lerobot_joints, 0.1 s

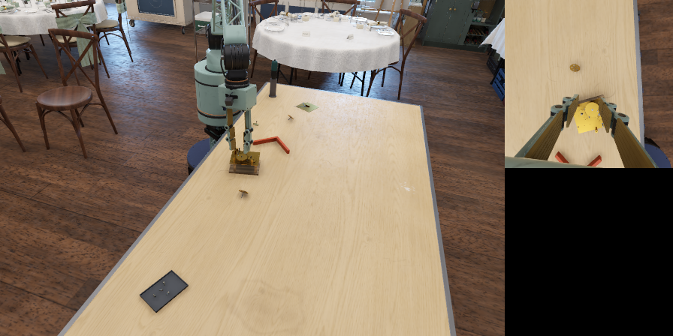R joints 31 42 92 2 39 37, 792 -440 150, 12 -4 -99, -93 -36 -9, 53. Torso joints 57. Base. Camera 1686 -1122 867, -62 52 -59, 63 78 2
{"j1.pos": 30.5, "j2.pos": 42.0, "j3.pos": 91.8, "j4.pos": 2.3, "j5.pos": 39.0, "j6.pos": 37.2, "grip.pos": 30, "t1.pos": 56.8, "forward.pos": 0.0, "left.pos": 0.0, "turn_left.pos": 0.0}

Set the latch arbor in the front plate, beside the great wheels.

{"j1.pos": 30.2, "j2.pos": 42.3, "j3.pos": 91.1, "j4.pos": 1.4, "j5.pos": 38.7, "j6.pos": 22.5, "grip.pos": 30, "t1.pos": 56.8, "forward.pos": 0.0, "left.pos": -0.1, "turn_left.pos": 0.0}
